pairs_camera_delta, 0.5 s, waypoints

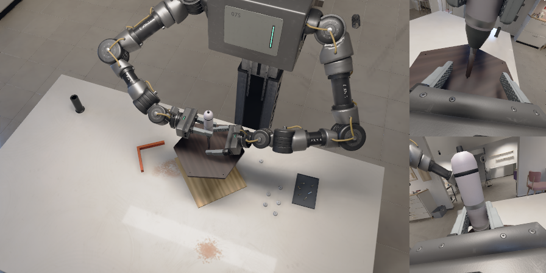R 25 -28 1297, 95 25 -20, -32 78 -54, 34. L 31 17 1395, -89 5 45, 23 -81 54, 100. Base. Camera 1402, -3 -56 -83

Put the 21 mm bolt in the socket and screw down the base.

R: position x=+0 y=+1 z=+2 rotation rx=+0.2 ry=+0.1 rz=-0.1 grip=-34 | L: position x=+0 y=+0 z=+0 | base forward=+0 left=+0 turn_left=+0.0
